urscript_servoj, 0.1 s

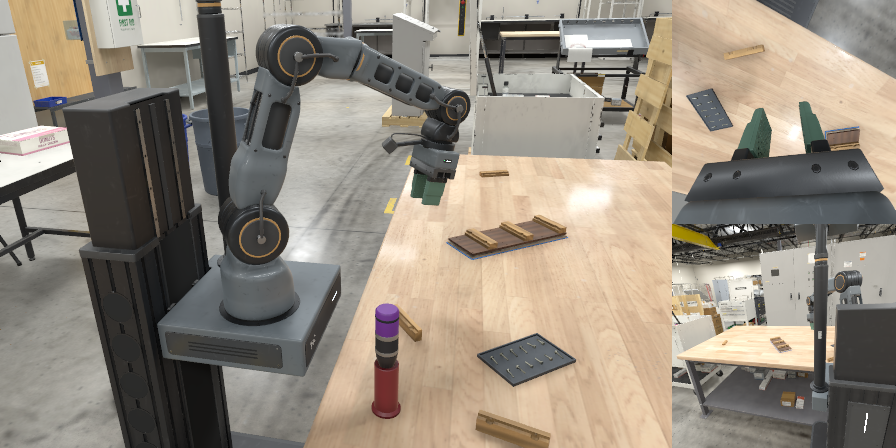R joints -35 10 106 0 76 1, 361 212 240, -17 -12 -98, -57 82 0, 37. Torso joints 432. Base. Camera 433 -851 616, -23 90 -38, 97 23 -3
servoj([-0.6143, 0.1721, 1.8501, 0.0001, 1.3318, 0.0116])
rq_move(154)
set_torso([0.432])
set_base([0.000, 0.000, 0.0000])

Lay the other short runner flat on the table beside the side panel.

servoj([-0.5871, 0.1798, 1.8649, 0.0264, 1.3253, 0.0342])
set_base([0.000, 0.000, -0.0001])
